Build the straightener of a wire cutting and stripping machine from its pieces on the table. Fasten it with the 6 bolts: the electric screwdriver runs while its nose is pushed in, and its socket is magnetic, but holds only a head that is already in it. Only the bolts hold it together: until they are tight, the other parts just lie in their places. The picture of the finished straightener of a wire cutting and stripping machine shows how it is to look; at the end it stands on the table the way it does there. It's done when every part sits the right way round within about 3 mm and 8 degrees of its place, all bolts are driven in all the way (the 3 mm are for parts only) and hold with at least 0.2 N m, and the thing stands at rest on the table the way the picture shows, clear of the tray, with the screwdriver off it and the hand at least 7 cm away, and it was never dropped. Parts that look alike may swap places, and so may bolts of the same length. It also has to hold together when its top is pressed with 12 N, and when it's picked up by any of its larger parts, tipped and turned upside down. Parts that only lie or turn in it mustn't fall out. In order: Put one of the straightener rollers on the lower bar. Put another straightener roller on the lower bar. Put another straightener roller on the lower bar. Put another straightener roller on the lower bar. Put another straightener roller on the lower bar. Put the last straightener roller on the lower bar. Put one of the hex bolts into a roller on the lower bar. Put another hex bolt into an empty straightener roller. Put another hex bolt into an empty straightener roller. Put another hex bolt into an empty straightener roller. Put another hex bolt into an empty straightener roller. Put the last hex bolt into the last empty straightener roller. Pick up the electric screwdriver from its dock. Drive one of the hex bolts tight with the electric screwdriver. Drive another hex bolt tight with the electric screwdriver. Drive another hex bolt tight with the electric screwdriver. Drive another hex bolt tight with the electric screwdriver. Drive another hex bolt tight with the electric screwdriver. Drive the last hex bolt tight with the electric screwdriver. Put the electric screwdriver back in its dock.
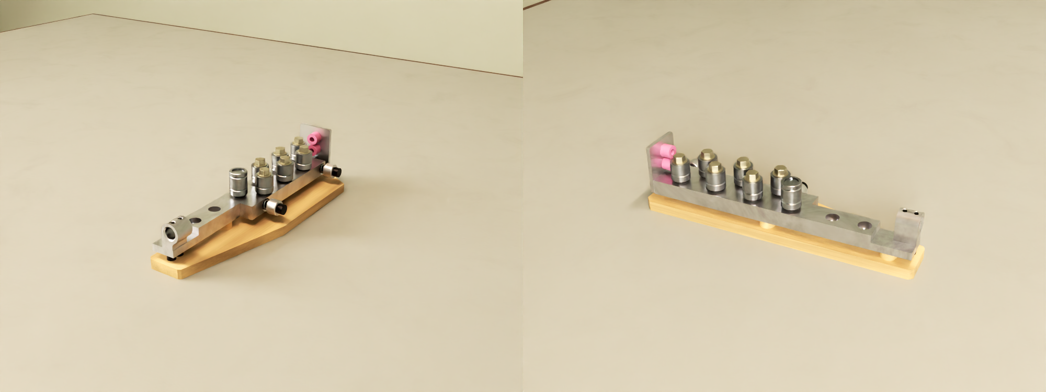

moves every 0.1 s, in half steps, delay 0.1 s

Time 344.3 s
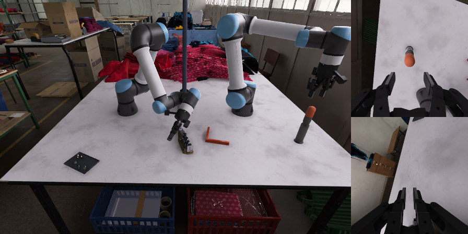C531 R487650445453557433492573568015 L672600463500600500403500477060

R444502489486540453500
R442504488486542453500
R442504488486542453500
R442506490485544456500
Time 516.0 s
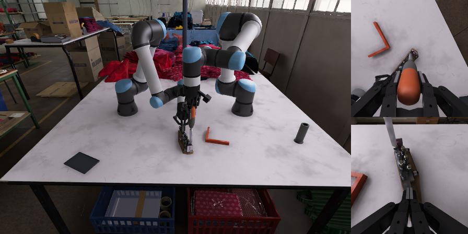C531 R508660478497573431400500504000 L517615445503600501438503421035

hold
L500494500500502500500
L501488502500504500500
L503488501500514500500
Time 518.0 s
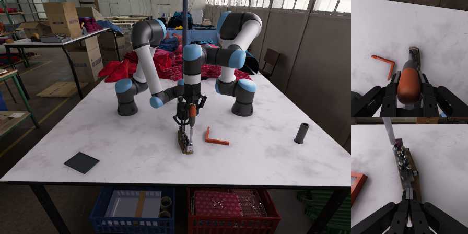C531 R508660478497573431400500504000 L518614446503600499400503491035

hold
hold
hold
hold
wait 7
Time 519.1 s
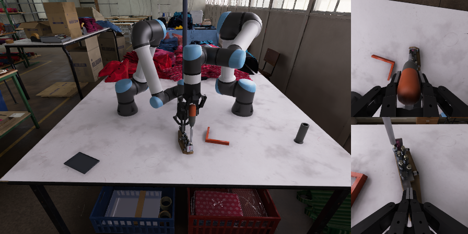C531 R508660478497573431400500504000 L518614446503600499400503490035

hold
hold
hold
hold
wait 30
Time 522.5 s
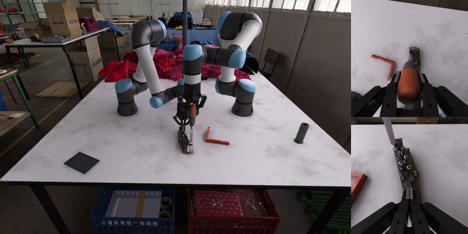C531 R508660478497573431400500504000 L518614446503600499400503490035

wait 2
L500496500
L500492500
L500486500
L500482500
L499482494
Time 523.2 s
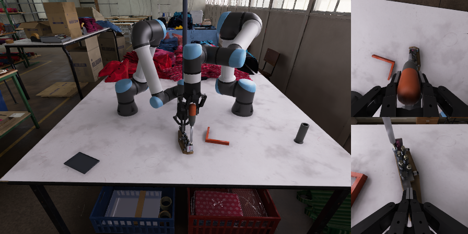C531 R508660478497573431400500504000 L518612446503600499400503490035

R500514500 L496484484
R500512500 L496490480
L496494484
L497498490
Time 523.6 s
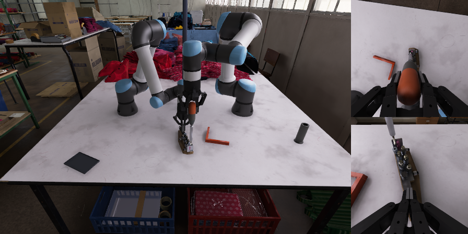C531 R508660478497572431400500504000 L517609444503600499400503490035

hold
L499498498
hold
hold
hold
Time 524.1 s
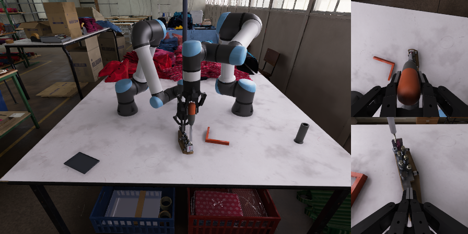C531 R508660478497573431400500504000 L516609442503600499400503490035

hold
hold
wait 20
L501498502
L503500505
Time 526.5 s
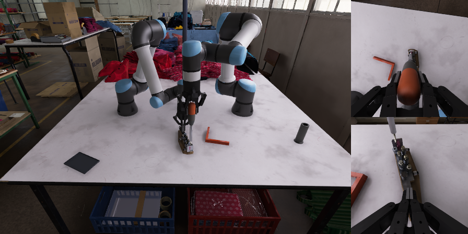C531 R508660478497573431400500504000 L516609442503600499400503490035

L503502510
L503504510
L503502510
L503502510
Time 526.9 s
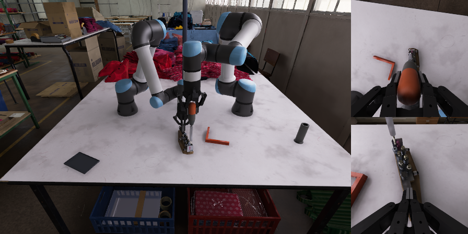C531 R508660478497573431400500504000 L517610444503600498400503490035

L503502510
L503502510
L501502506
L502502504
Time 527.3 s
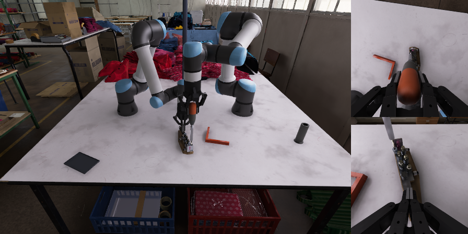C531 R508660478497573431400500504000 L518611446503600499400503490035

L501502502
L500500500
L499502498
L499502498
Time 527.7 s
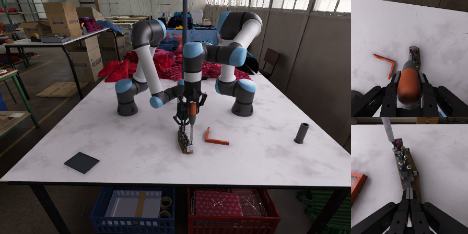C531 R508660478497573431400500504000 L518611446503600499400503490035

L500502500
L498502501
L497502499
L499504498
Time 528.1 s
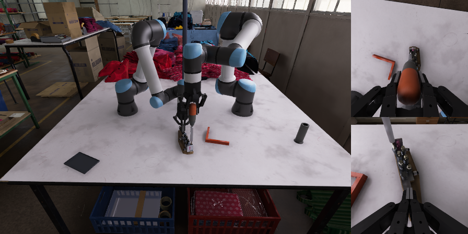C531 R508660478497573431400500504000 L518612446503600499400503490035

L500504500
L500506500
L497504499
L497504499
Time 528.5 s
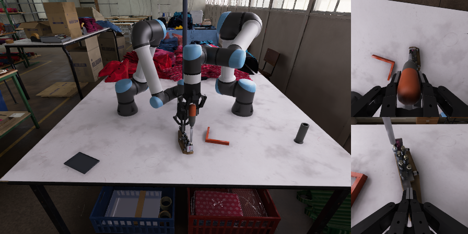C531 R508660478497573431400500504000 L517614446503600499400503490035

hold
L500500500
hold
hold
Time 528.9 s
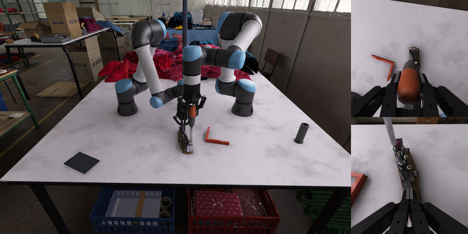C531 R508660478497573431400500504000 L517614446503600499400503490035

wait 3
L499498498
hold
L497498499
L497498499
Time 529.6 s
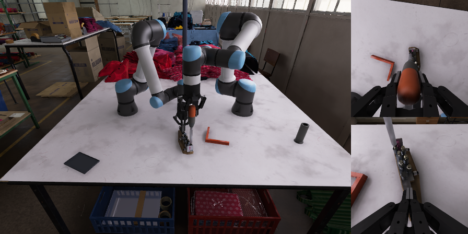C531 R508660478497573431400500504000 L517614446503600499400503490035

L497498499
L496498497
hold
L499500498
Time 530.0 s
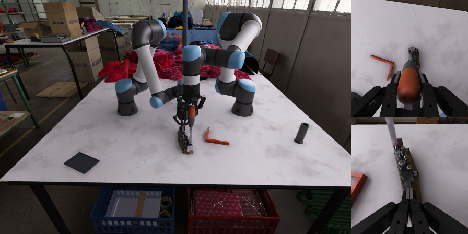C531 R508660478497573431400500504000 L516614446503600499400503490035

L499500498
hold
L500500500
L500502500
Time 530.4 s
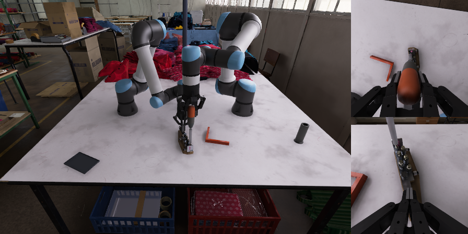C531 R508660478497573431400500504000 L516615445503600499400503490035

L500502500
L500502500
L500502500
L500502500
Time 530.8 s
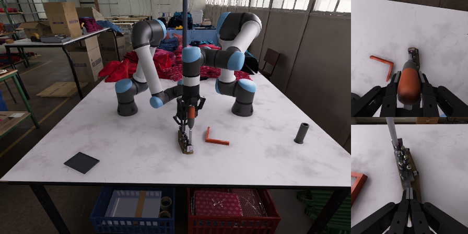C531 R508660478497573431400500504000 L516615445503600499400503490035

L500502500
L500502500
L500504500
hold
L500498500
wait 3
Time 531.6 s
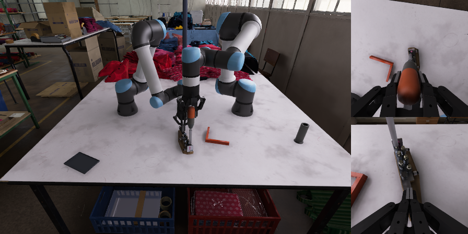C531 R508660478497573431400500504000 L516616445503600499400503490035

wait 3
L500502500
L500506500
L500508500
L500508500
L500508500
L500508500
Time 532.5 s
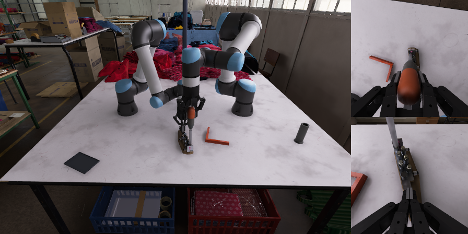C531 R508660478497573431400500504000 L516616445503600499400503490035

L500508500
L500508500
hold
L502508499
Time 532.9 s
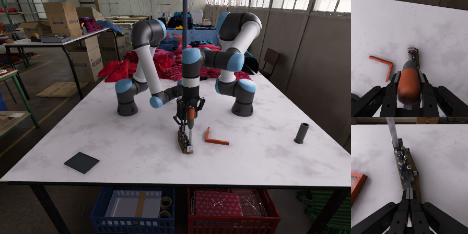C531 R508660478497573431400500504000 L516617445503600499400503490035

hold
L503508501
L501510502
hold
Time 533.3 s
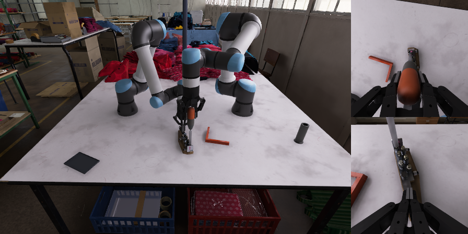C531 R508660478497573431400500504000 L516617445503600499400502490035

hold
hold
hold
L502510499
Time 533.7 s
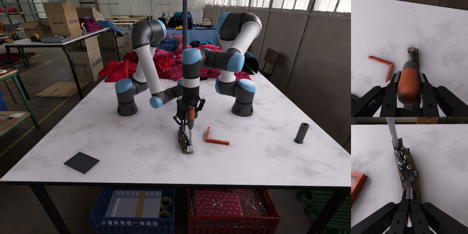C531 R508660478497573431400500504000 L516617445503600499400502490035

hold
hold
hold
hold
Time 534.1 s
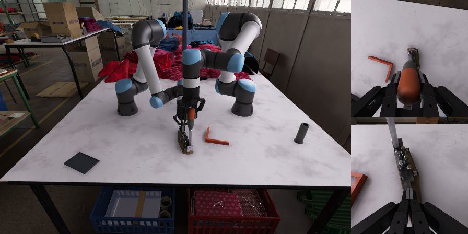C531 R508660478497573431400500504000 L516617445502600499400502490035

L500510500
hold
hold
hold
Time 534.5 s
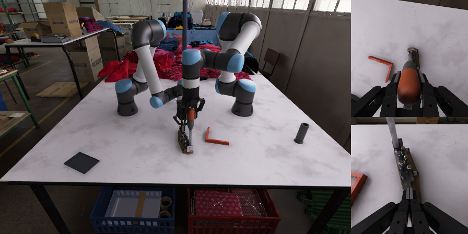C531 R508660478497573431400500504000 L516618445503600499400503490035

hold
L503510501
hold
hold
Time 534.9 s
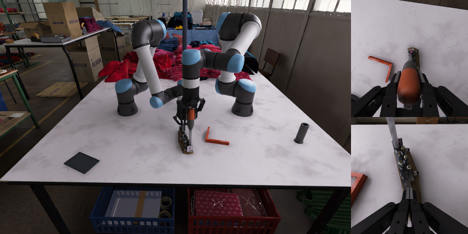C531 R508660478497573431400500504000 L516618445503600499400502490035

hold
L500510500
hold
hold
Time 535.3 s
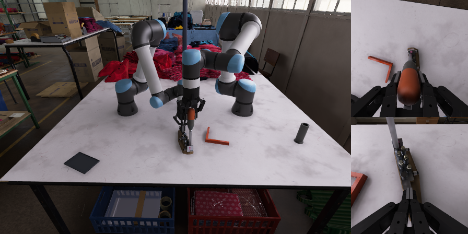C531 R508660478497573431400500504000 L516618445502600499400502490035

hold
hold
L503510501
hold
